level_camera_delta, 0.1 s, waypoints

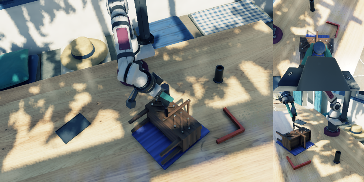R 11 685 574, 42 85 31, 58 0 -81, 32. Camera 947, -11 74 66, 99 14 0

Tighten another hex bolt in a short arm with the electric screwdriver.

R512498503500500500468
